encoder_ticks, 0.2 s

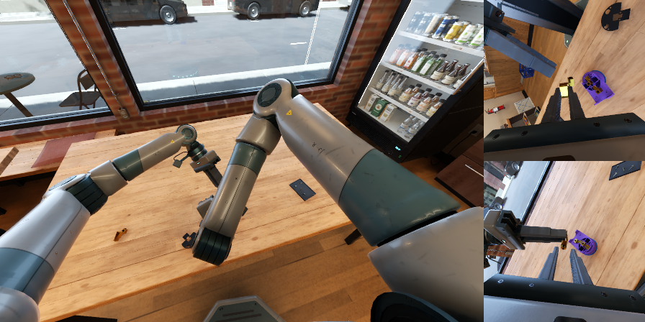R joints 92 -9 -130 130 39 -103 37, 478 28 203, 76 -4 -64, -60 -41 -69, 29. L joints 61 23 -71 80 -74 87 13, 538 3 184, -49 -49 -72, 43 58 -69, 17. Torso joints 810. Base. Camera 137 -9 775, 68 -9 -73, -13 -99 0
3099,1940,568,3522,2493,880,2467,29,2743,2307,1244,2960,1205,3033,2194,17,810,0,0,2048

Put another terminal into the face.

3099,1939,568,3521,2495,880,2466,29,2741,2299,1247,2951,1215,3026,2231,0,810,0,0,2048
